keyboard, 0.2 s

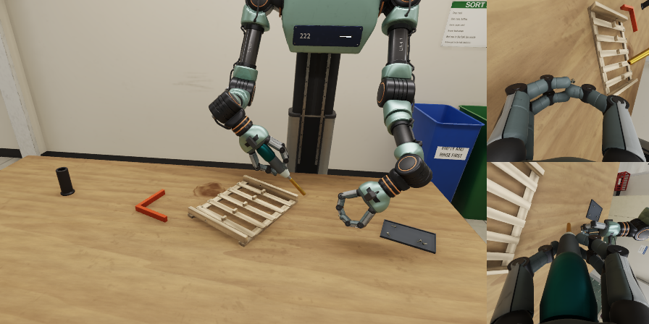R 108 405 822, 67 73 -12, 73 -68 -6, 21, tips 0 -20 145, 12 19 147, -12 18 146. L 289 533 748, -70 71 9, -45 -53 72, 0, tips 0 5 128, 12 -5 129, -12 -4 130. Base. Camera 605, 0 43 90, 100 -1 0

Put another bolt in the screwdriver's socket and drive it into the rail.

R> d23 r7 s28 k1 l1 x15
